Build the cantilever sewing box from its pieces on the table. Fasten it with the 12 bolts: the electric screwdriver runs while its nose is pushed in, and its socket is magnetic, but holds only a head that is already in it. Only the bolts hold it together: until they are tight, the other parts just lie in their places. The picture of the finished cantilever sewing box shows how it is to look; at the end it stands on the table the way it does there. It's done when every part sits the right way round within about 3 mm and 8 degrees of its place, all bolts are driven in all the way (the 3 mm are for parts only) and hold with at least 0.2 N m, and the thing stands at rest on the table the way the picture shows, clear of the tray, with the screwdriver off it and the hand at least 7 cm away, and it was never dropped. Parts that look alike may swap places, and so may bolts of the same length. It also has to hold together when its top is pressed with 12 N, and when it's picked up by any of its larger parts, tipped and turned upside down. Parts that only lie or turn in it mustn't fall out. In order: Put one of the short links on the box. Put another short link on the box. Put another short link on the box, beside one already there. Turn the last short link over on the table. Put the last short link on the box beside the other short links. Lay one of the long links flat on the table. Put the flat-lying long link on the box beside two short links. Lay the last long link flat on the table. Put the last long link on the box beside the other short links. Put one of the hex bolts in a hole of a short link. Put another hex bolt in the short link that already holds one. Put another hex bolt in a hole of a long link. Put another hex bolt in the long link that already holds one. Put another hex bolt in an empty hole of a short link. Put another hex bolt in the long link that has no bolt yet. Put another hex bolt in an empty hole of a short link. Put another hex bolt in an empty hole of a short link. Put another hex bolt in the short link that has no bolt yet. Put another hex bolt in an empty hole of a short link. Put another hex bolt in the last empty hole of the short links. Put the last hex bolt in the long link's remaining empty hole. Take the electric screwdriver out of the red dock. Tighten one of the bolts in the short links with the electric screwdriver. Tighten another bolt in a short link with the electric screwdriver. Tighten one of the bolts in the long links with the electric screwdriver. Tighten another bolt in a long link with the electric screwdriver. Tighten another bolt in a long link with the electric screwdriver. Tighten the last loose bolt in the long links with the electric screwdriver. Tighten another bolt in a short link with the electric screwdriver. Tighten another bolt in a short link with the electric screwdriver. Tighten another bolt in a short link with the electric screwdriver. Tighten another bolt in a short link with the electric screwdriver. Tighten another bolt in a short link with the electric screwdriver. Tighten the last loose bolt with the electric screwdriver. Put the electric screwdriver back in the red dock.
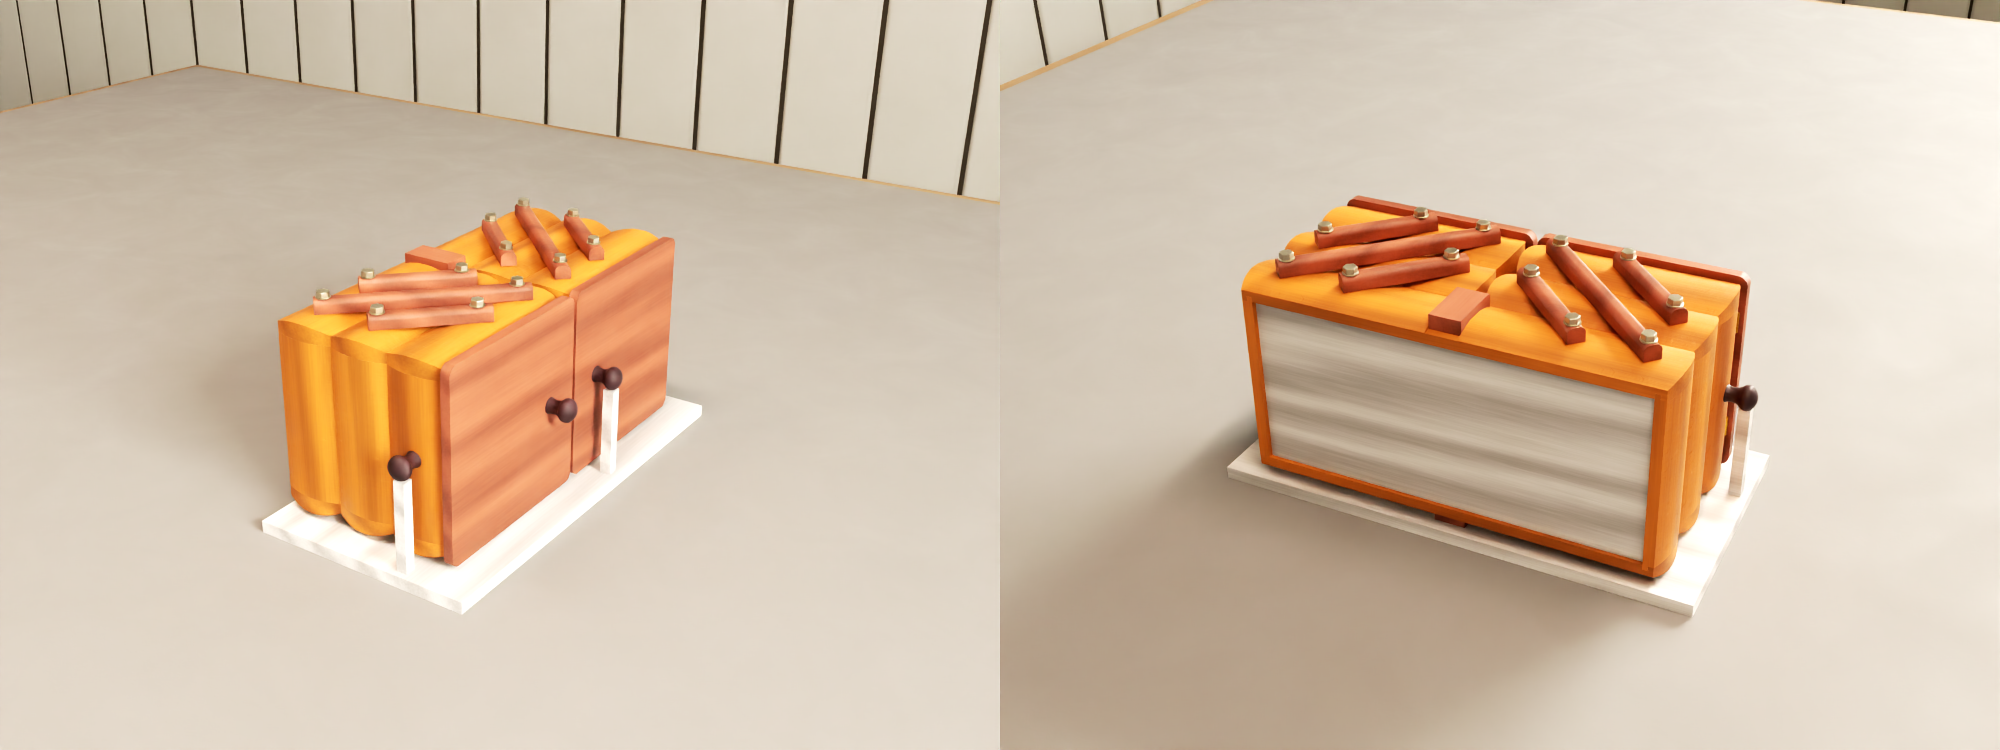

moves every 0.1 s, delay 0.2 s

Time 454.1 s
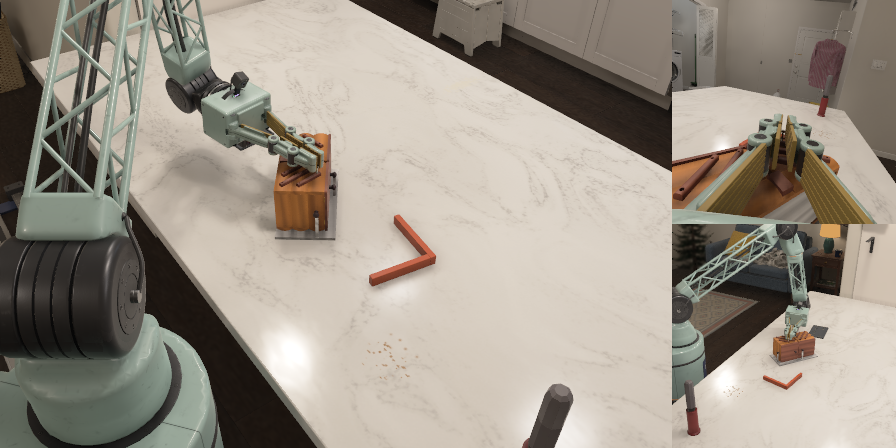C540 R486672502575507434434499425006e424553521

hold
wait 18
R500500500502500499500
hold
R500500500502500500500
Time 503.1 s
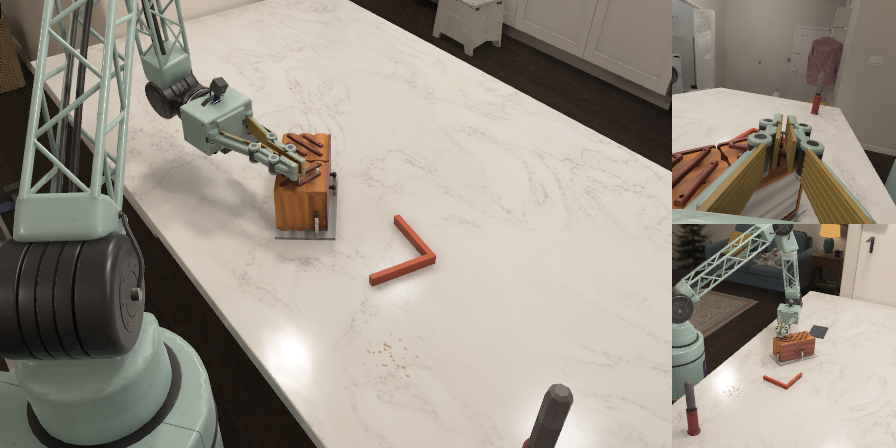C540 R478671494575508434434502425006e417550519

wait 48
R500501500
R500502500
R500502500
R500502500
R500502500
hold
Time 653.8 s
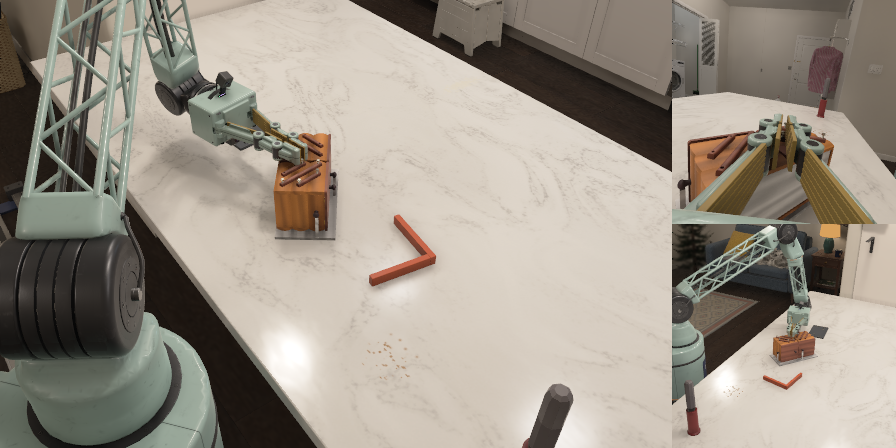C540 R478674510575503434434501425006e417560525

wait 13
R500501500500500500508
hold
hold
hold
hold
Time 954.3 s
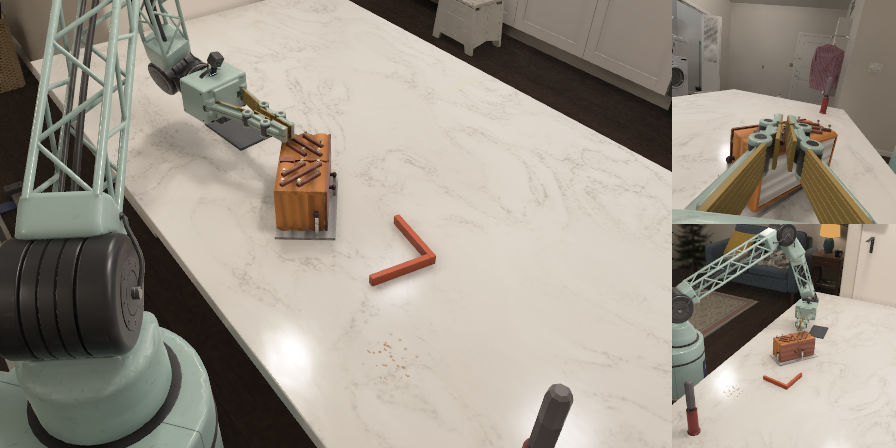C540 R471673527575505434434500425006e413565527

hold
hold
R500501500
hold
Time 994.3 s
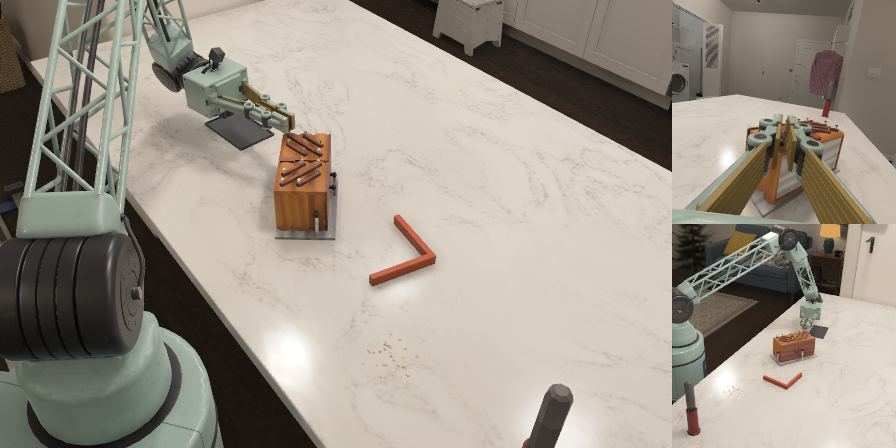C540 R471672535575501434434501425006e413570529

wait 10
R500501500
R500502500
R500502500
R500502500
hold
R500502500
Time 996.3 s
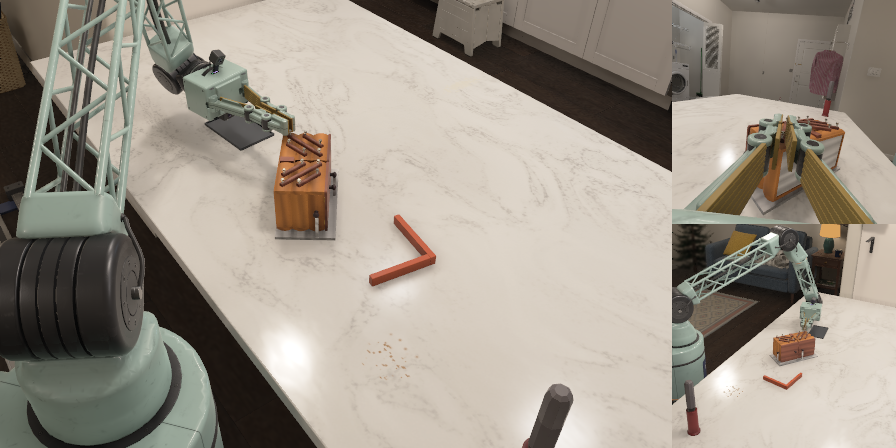C540 R471673535575501434434501425006e413571530

hold
hold
hold
hold
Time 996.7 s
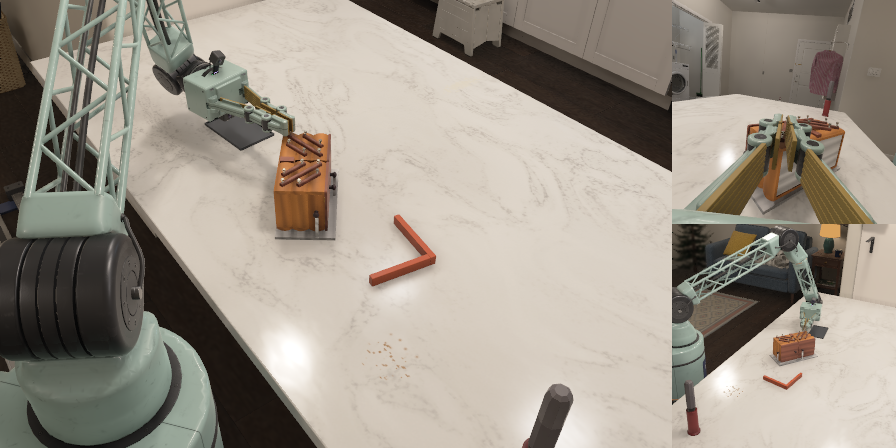C540 R471674535575501434434501425006e413571530

hold
hold
hold
hold
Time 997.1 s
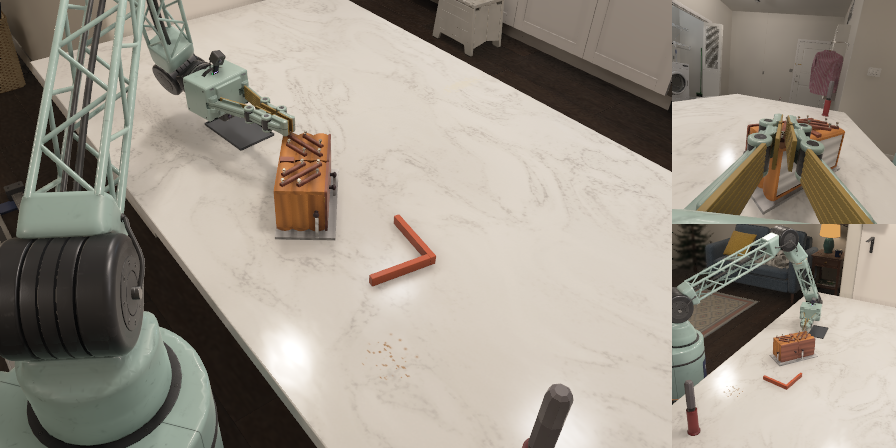C540 R471674535575501434434501425006e413571530

hold
hold
hold
hold
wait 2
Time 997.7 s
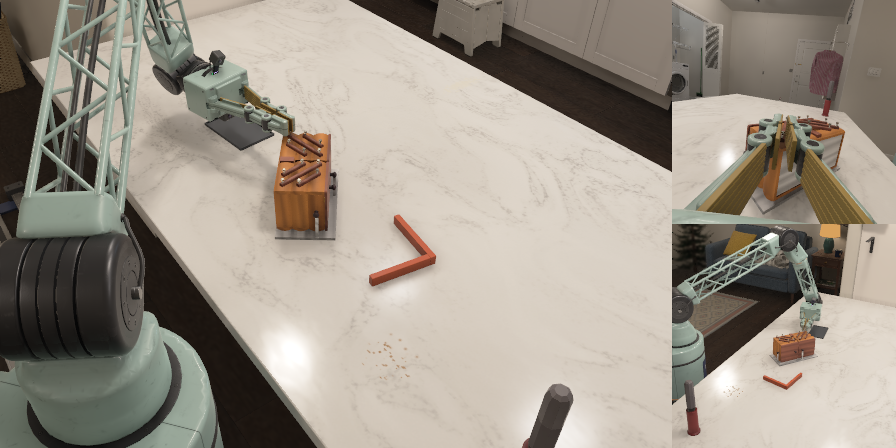C540 R471674535575501434434501425006e413571530

hold
R500500500500500500508
hold
hold
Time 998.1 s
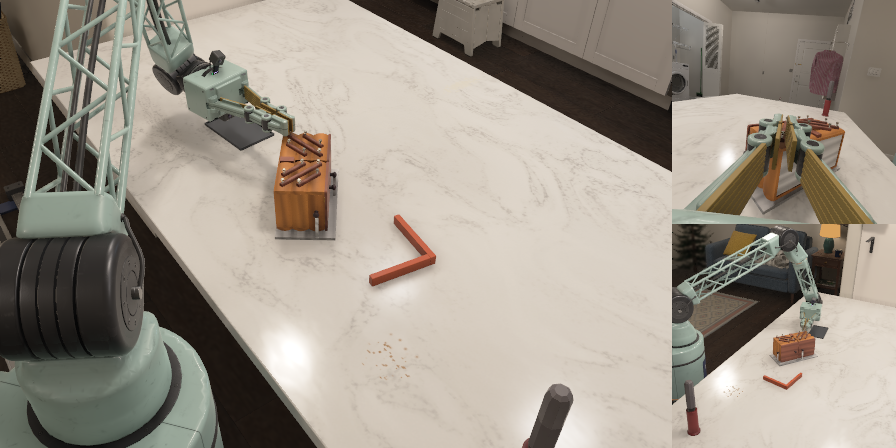C540 R471674535575501434434501425006e413571530

hold
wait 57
R500499500
R500497500
R500495500
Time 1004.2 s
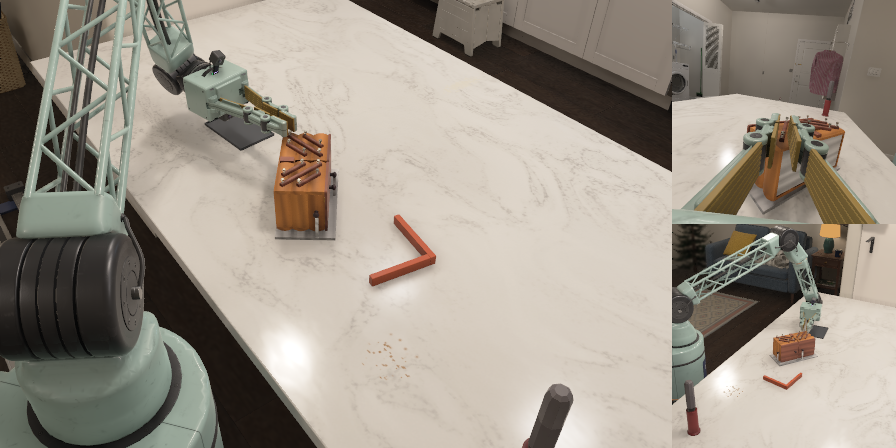C540 R471674535575501434434501425015e413571530

R500494500
R500492500
R500491500
R500492500
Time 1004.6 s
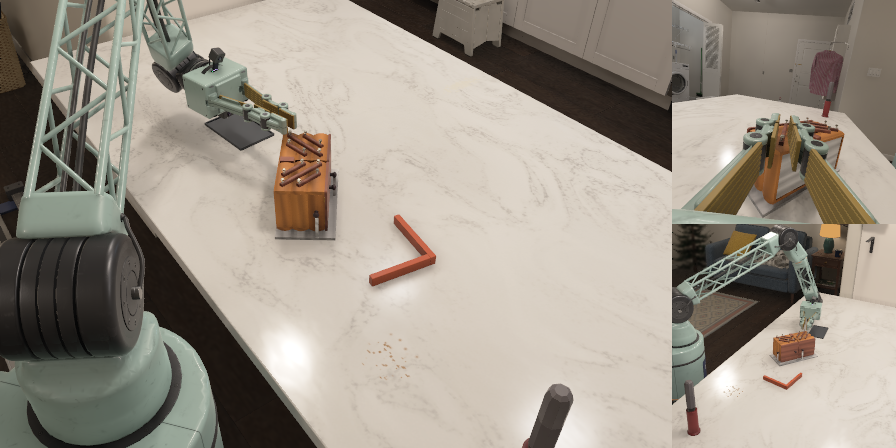C540 R471671535575501434434501425015e413569529

R500495500
R500497500
hold
hold
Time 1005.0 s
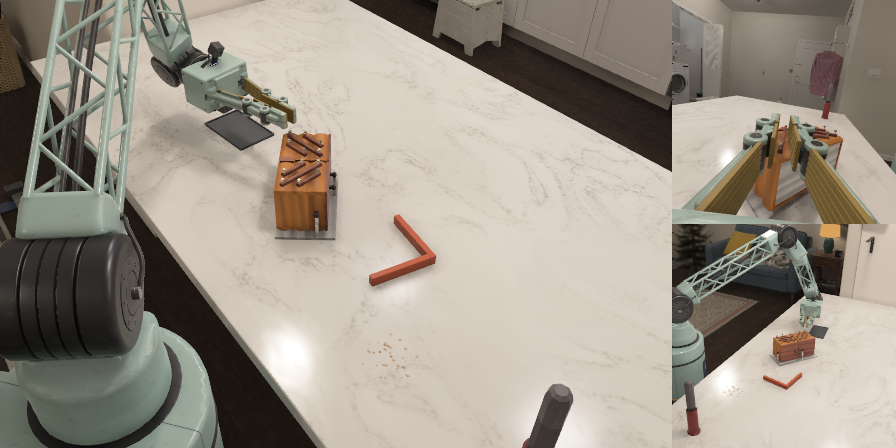C540 R471669535575502434434501425015e413567528

R500500500
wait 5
R500498500
R500493500
R500485500e500485500
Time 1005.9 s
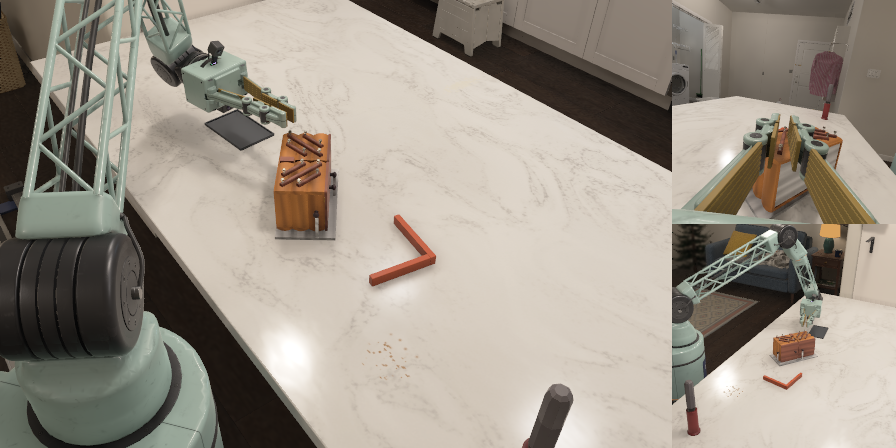C540 R471668535575501434434501425015e413567528

R500478500e500477502
R500473500e500471503
R500471500e500469503
R500470500e500467504
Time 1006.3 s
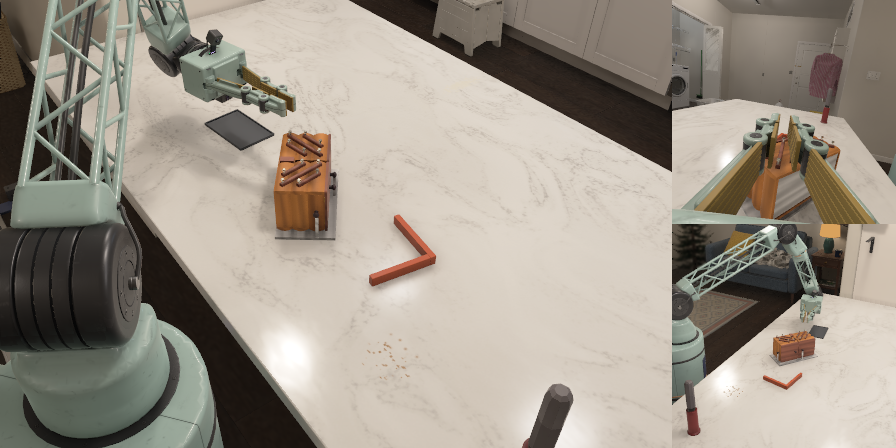C540 R471661535575501434434501425015e413562527

R500470500e500468505
R500474500e500471506
R500479500e500476507
R500487500e500483508
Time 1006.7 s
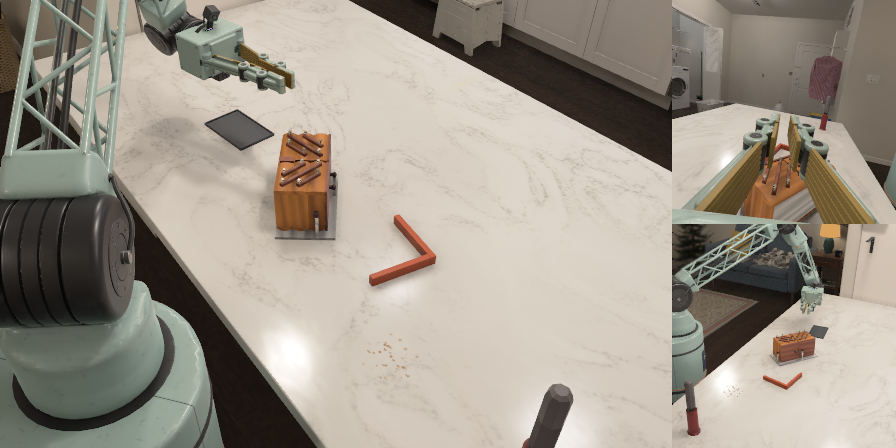C540 R471647535575502434434501425015e413546526

Re500491507
hold
hold
hold
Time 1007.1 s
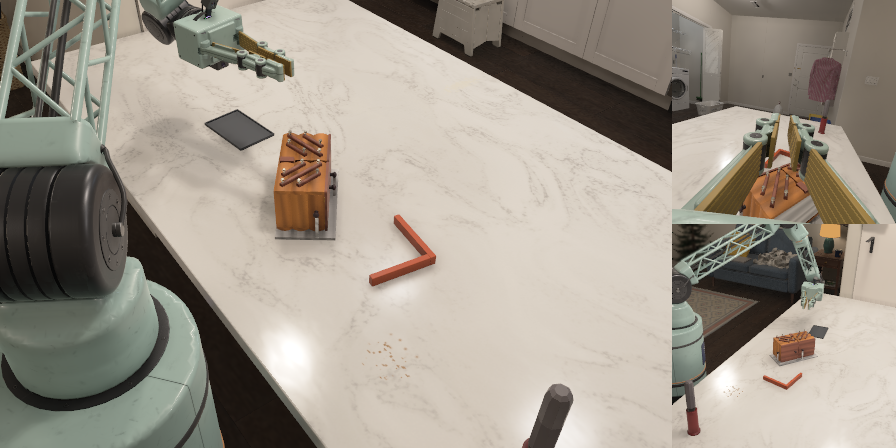C540 R471643535575501434434501425015e413542528

hold
hold
hold
R500499500
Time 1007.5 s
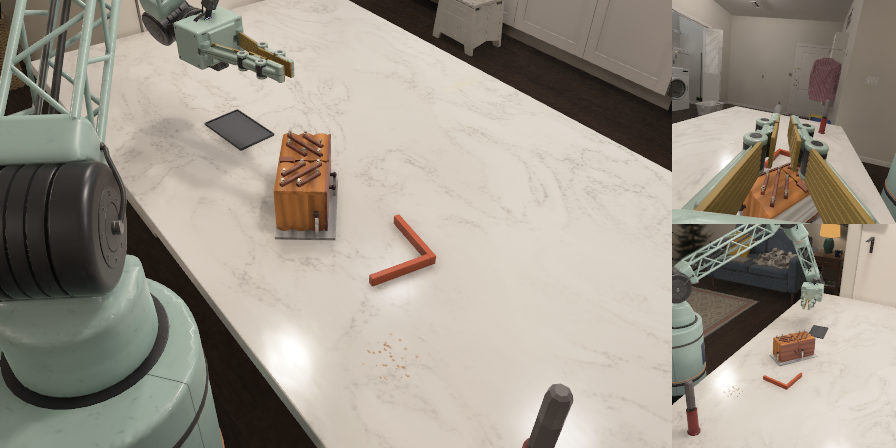C540 R471643535575501434434501425015e413542528

hold
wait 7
R502499497501501499500
R504499492502503498505
R507497485504505498500
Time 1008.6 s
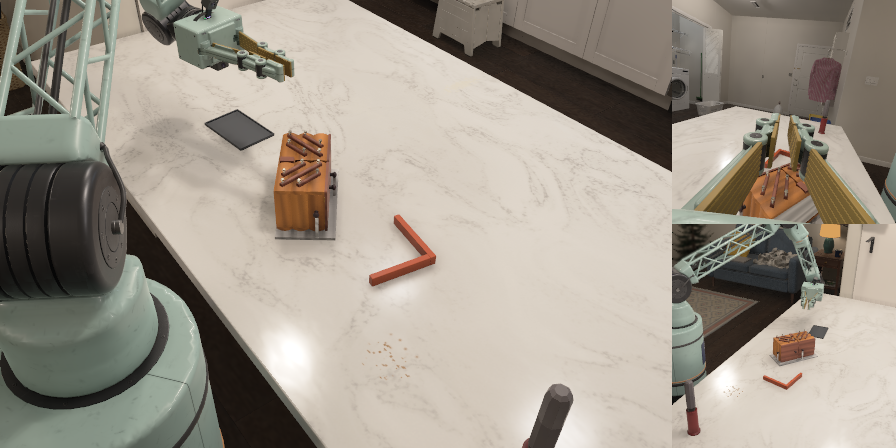C540 R471643534575501434434502425015e413542528

R511496478506507497500
R515495469509510495500
R518495464510513493503
R520493458512515493500
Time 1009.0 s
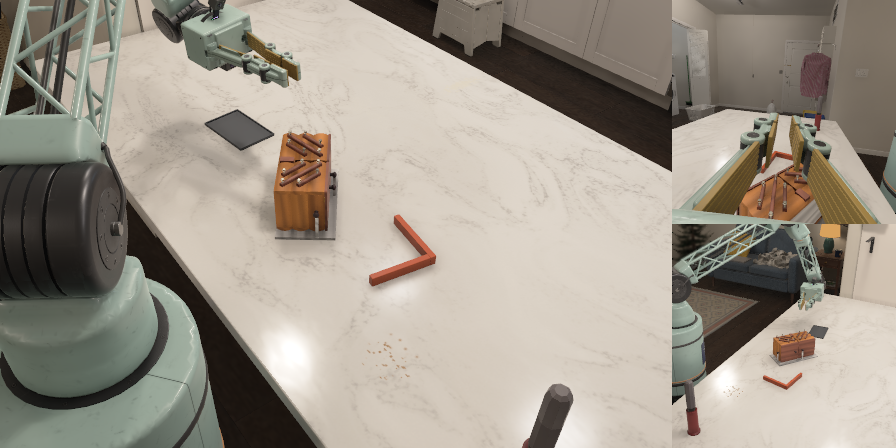C540 R476642525569503427427512432020e420538526

R521494455513516492503
R522494453514517492500
R523496454514517492504
R523495453514517492500
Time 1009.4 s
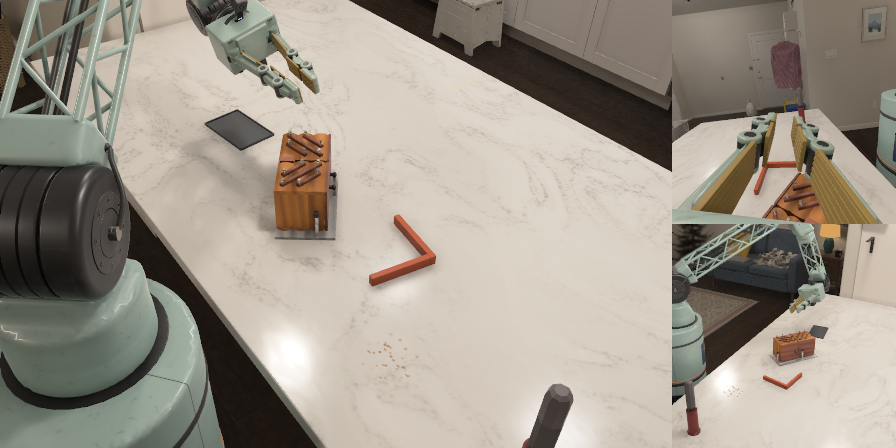C540 R485639507553510416418532453025e436528520

R522495453514517492503
R522495453514517493500
R522496454514517493504
R522497455514517492500
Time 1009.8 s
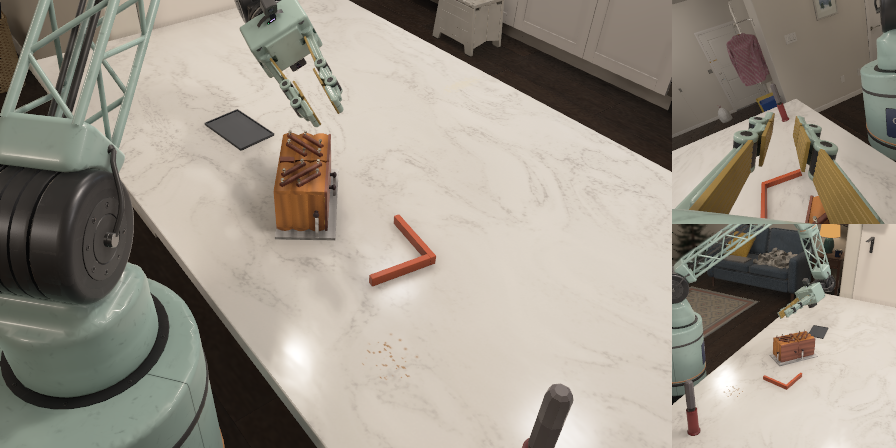C540 R493637489536521409415547477032e450518512

R522497455514517492503
R522497454514516492500
R523497453514516492504
R523498454514515492500
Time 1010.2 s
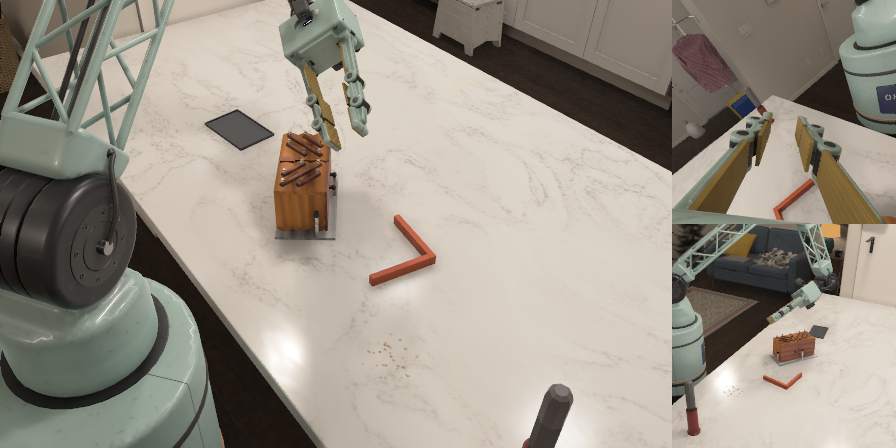C540 R504636467515538409421560511038e470501492

R524498453514515492504
R522498453514515491500
R523499453514515491500
R522499454514515491500
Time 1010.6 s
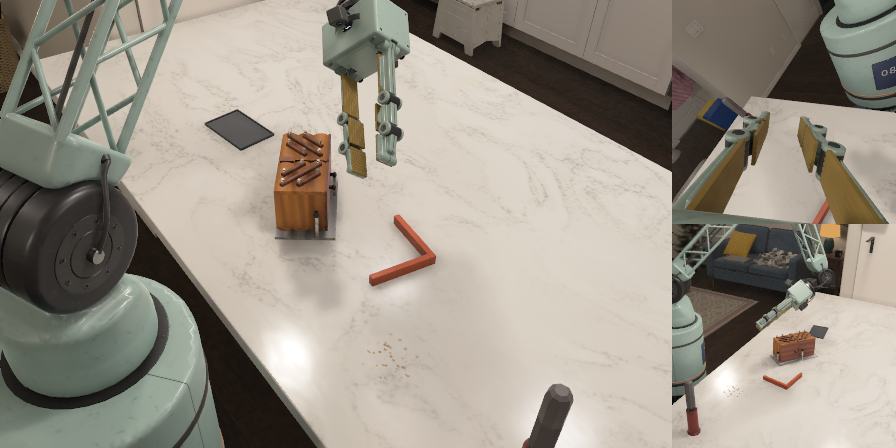C540 R513635450502552415432563537046e480491476

R522500455513514491503
R522500456513514491500
R522499457513513492500
R521499459512513492500
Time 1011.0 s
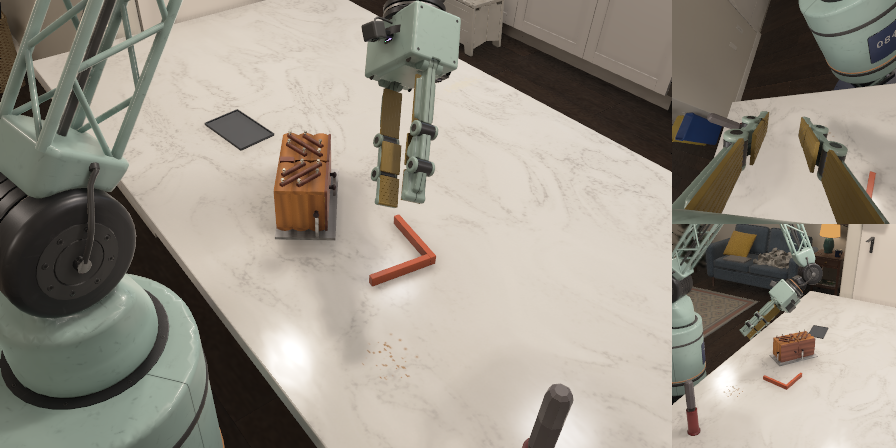C540 R524635428490570429454560566049e490477445

R520500460511512491500
R520501461511512491500
R519500461511511492500
R519501463510511492500
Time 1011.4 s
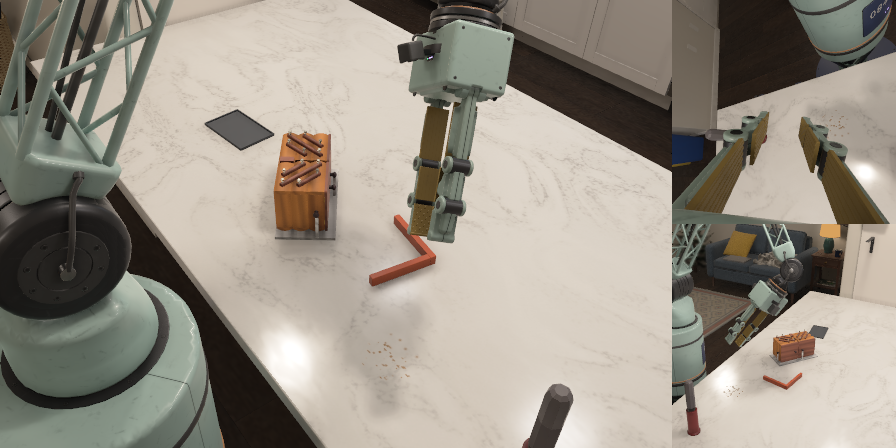C540 R533635411485582445476551583049e491469423

R519501463510511492500
R519501463510511491500
R518501463510511491500
R518501465509511492500
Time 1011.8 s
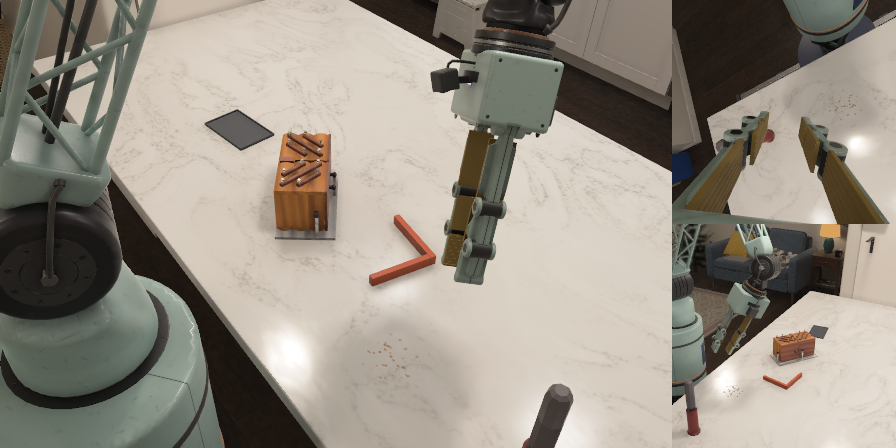C540 R541636394485591462496538592049e490464404

R518502464509511492500
R519503464509512492500
R519503463509512492500
R520503463509512492500
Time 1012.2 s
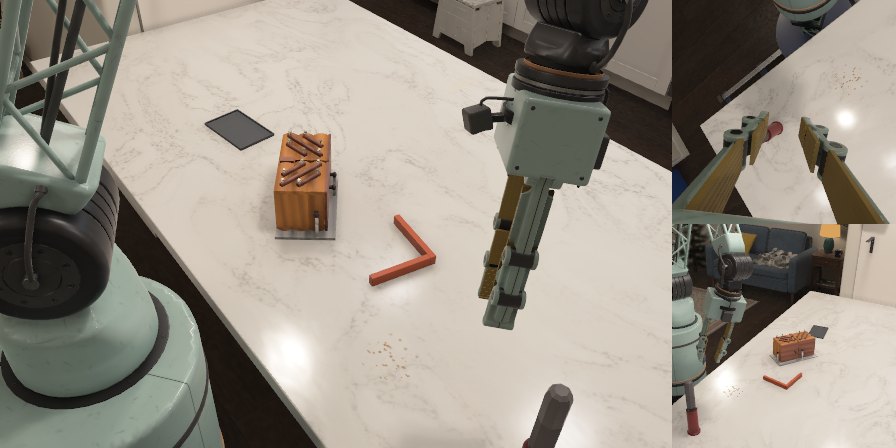C540 R548637381488596476514525596049e488462393

R519503464509511492500
R517503466508511492500
R515504471506509493500
R511503477505507494500
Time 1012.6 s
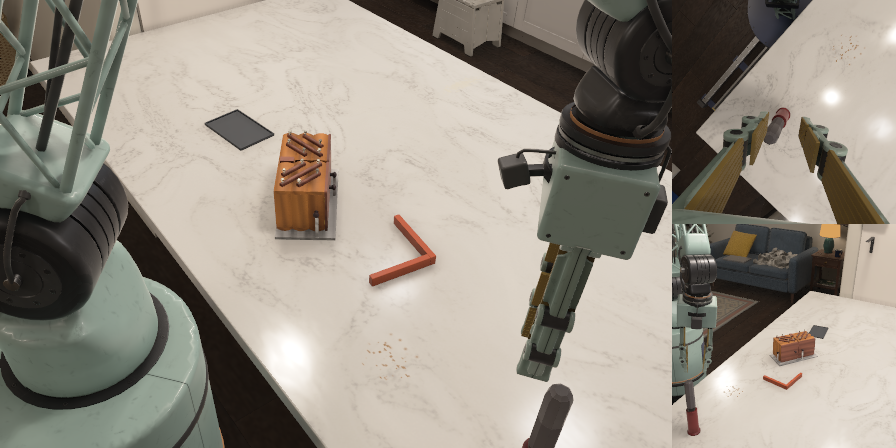C540 R556638365495600493533508594049e488462379

R508502485503504496500
R504500492501502498500
hold
R500500499
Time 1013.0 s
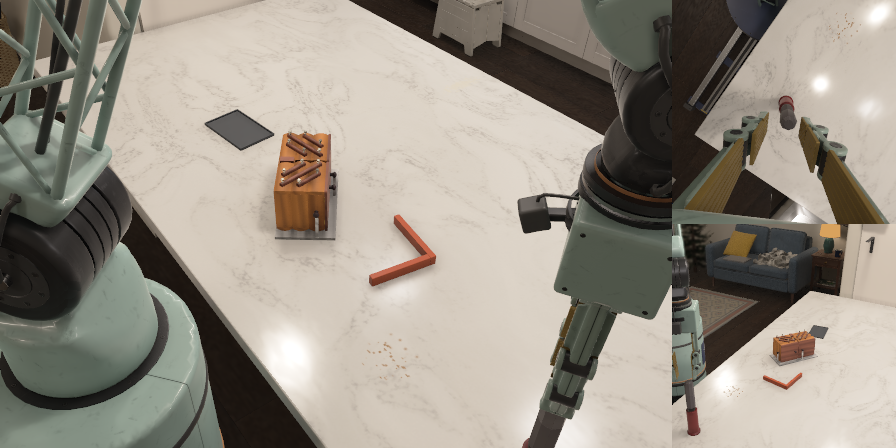C540 R560639357501600501542499591049e489462370

hold
hold
hold
hold
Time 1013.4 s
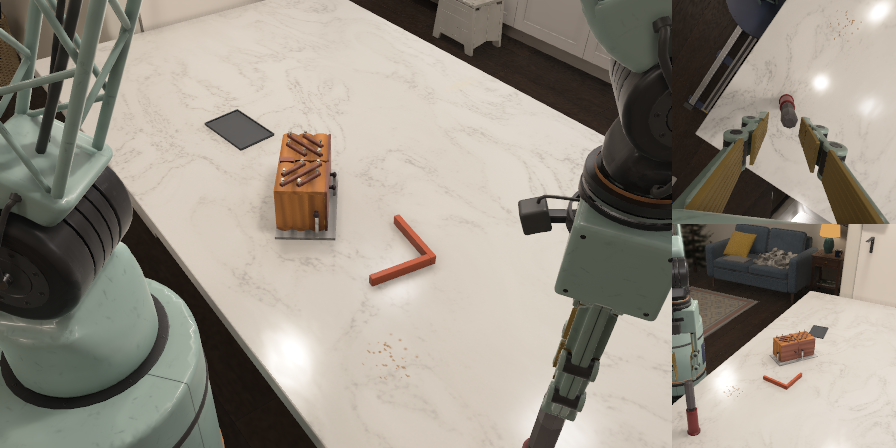C540 R560639356501600501542499591049e489462369

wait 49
R500500500500501500500
R501501500500502500500
R501501501500504500500
R502502503500508501500
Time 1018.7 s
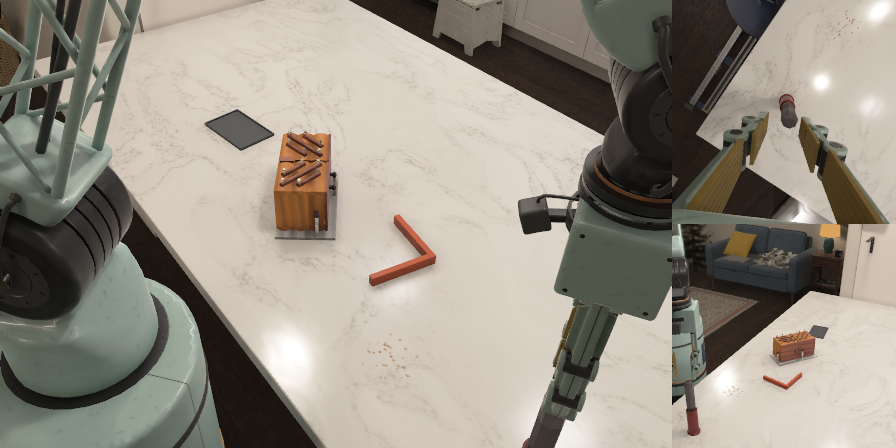C540 R560639356501600500543499590049e489462370

R502502504500512501500
R502506504499512501500
R501510504500510501500
R501516503500507500500
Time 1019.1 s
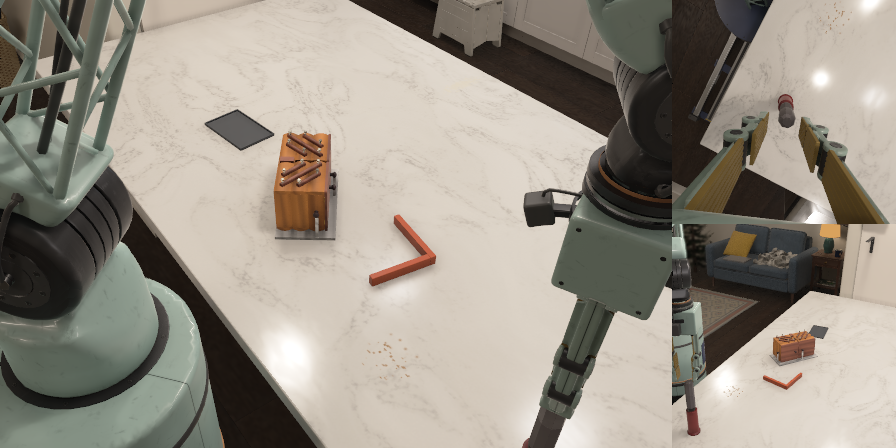C540 R561640358500600500556500583049e491463370

R500522500500504500500
R499527500
R499530499
R499531500
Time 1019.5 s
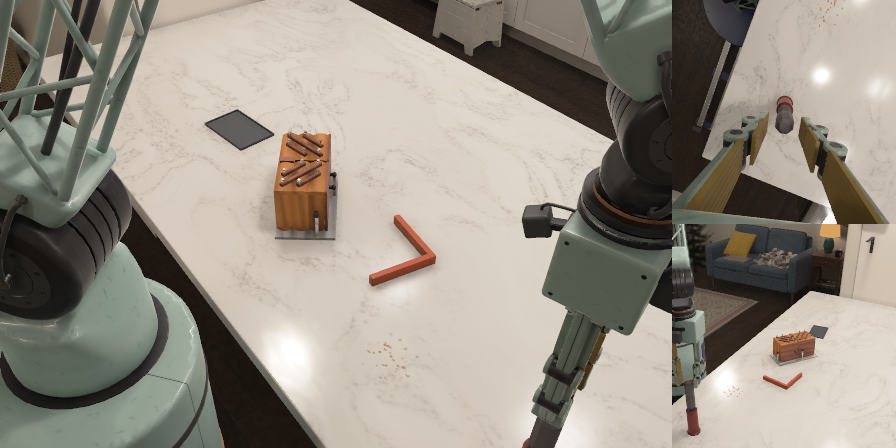C540 R561649358499600500562501579049e499467369

R499530501
R500528501
R499524500
R499518500
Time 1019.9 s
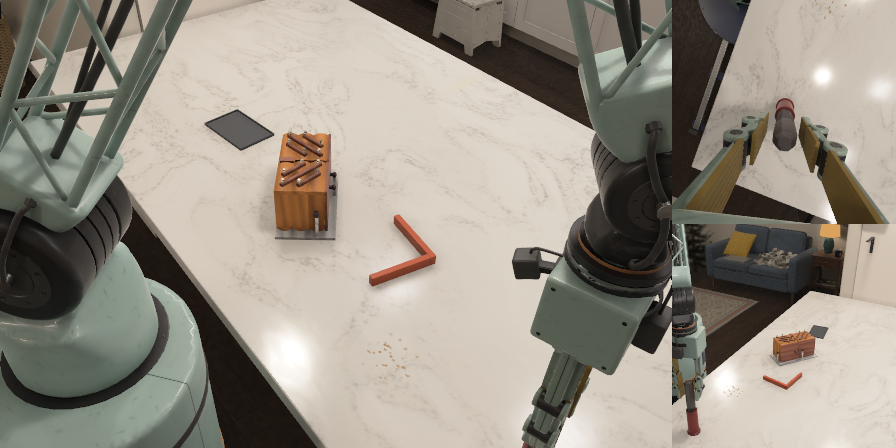C540 R561662358499600500562501579049e510473368

R500512500
R500506500
R501504500
R500501500
